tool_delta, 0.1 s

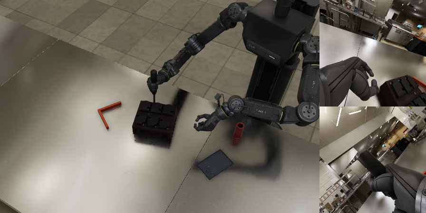R -26 1081 1015, 9 -7 -99, -99 -14 -8, 0, tips 30 55 85, 16 30 59, 5 29 59, -7 25 56, -18 25 53. L 155 1157 882, -76 52 38, 30 -23 93, 2, tips 14 -29 90, 15 -51 92, 6 -37 62, -8 -34 55, -18 -33 50. Base. Camera 1326, 0 76 65, 100 0 0

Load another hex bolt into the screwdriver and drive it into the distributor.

R530504504500500500500t498504498i502508488m500509489r499512487l499510485 L500501499500500500499t500500500i500501500m500500500r500500500l500500500 B500500500
